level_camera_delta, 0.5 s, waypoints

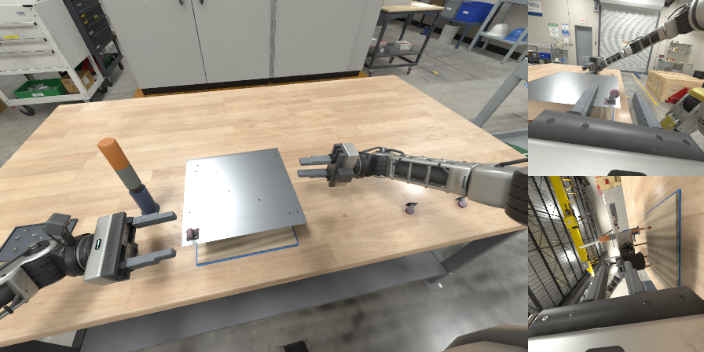R 100 377 393, -100 -2 -9, -2 100 -1, 30. L -175 355 195, 97 -9 21, 22 13 -97, 61. Base. Head -12 46. Camera 502, 0 72 69, 100 0 0

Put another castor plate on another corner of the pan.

R506498502501500500500 L499499499499500500500 B500500500 E494499
